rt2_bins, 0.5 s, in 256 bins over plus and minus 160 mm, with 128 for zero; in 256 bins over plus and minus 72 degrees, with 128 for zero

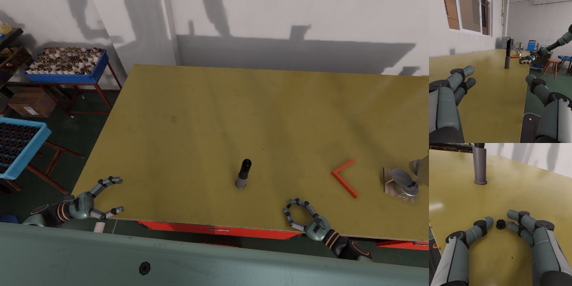R 345 -276 19, 67 66 -34, 73 -65 20, 23, tips 0 -21 146, 12 19 147, -12 20 147. L 295 363 142, 42 -91 3, -91 -42 0, 89, tips 0 54 146, 12 -53 147, -12 -52 147. Base. Camera 120 7 799, 54 5 -84, 10 -100 0

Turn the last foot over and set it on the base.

0 129 130 129 114 139 129 208 128 128 128 128 128 128 128 128 128 128 128 128 128 128 128 74 128 128 128 128 128 128 128 128 128 128 128 128
